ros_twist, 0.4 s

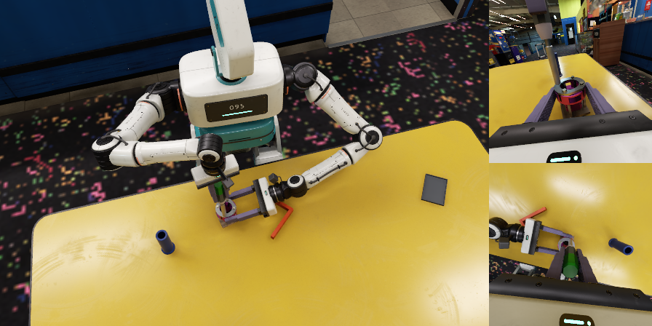R 396 -97 216, 1 1 -100, 22 -98 0, 28. L 368 -88 55, 6 -97 -22, -100 -6 0, 72. Base. Camera 1045 -69 1379, -54 5 -84, 16 99 -5

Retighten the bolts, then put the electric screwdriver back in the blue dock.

right_twist: {linear: {x: 0.000, y: 0.000, z: 0.000}, angular: {x: 0.00, y: 0.00, z: 0.00}}
right_gripper: {position: 0.018}
left_twist: {linear: {x: 0.000, y: 0.000, z: 0.000}, angular: {x: 0.00, y: 0.00, z: 0.00}}
left_gripper: {position: 0.066}
cmd_vel: {linear: {x: 0.000, y: 0.000}, angular: {z: 0.000}}
